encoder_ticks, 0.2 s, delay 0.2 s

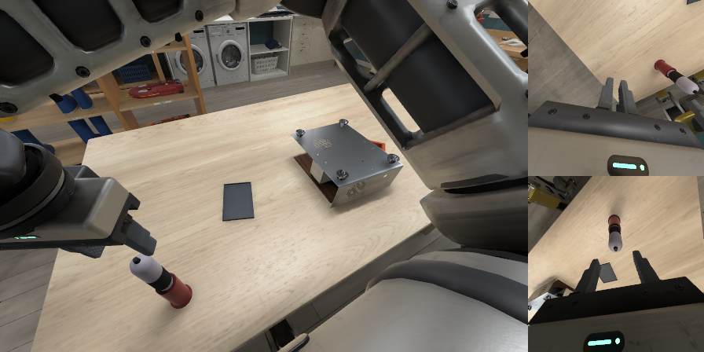R joints 122 -3 -98 104 -67 80 -53, 295 79 258, 13 -6 -99, 42 91 0, 58. L joints 103 46 -88 98 -79 100 4, 450 211 271, 0 0 -100, -75 -66 0, 12. Torso joints 383. Base. Head -27 45. Camera 112 -37 499, 63 -33 -71, -46 -89 0
3432,2016,939,3230,1287,2956,1444,58,3221,2576,1041,3166,1145,3183,2098,12,383,0,0,2048,1736,2561

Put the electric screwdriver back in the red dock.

3433,2017,940,3229,1289,2959,1443,58,3221,2576,1041,3166,1145,3183,2098,12,383,0,0,2048,1736,2561
